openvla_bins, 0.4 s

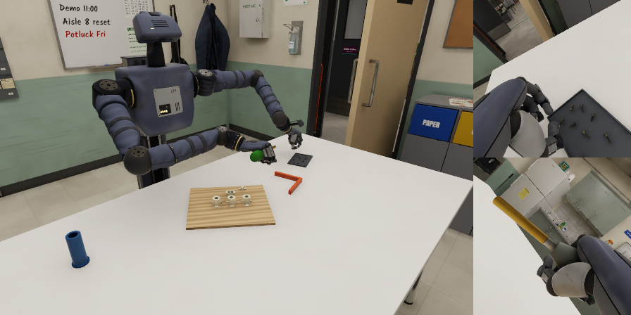R 132 34 1055, 51 86 3, 81 -47 -35, 0, tips 36 62 104, 19 34 73, 5 33 73, -9 28 69, -21 28 69. L 320 -46 1517, 18 92 35, -63 38 -68, 3, tips 18 -33 106, 18 -60 108, 7 -44 74, -10 -40 66, -21 -39 60. Camera 624, 0 -91 -41

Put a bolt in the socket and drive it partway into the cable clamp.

128 128 128 128 128 128 0 128 128 128 128 128 128 127 128 129 129 129 129 128 128 128 129 132 128 128 128 128 9 128 128 128 128 128 128 128 128 128 128 128 128 128 128 128
